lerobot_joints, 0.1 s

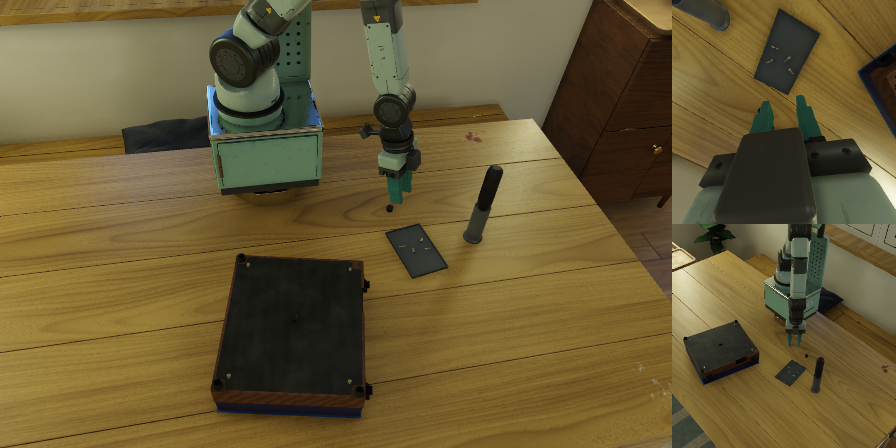R joints -54 32 -2 132 -6 4 12, 245 280 152, 14 15 -98, 73 -68 0, 35. Camera 1063 -76 973, -66 17 -73, 20 98 5
{"j1.pos": -53.8, "j2.pos": 31.7, "j3.pos": -1.7, "j4.pos": 132.2, "j5.pos": -6.4, "j6.pos": 4.2, "j7.pos": 11.8, "grip.pos": 37}

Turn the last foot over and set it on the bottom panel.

{"j1.pos": -59.5, "j2.pos": 30.9, "j3.pos": -1.3, "j4.pos": 137.5, "j5.pos": -8.0, "j6.pos": -1.3, "j7.pos": 10.4, "grip.pos": 38}
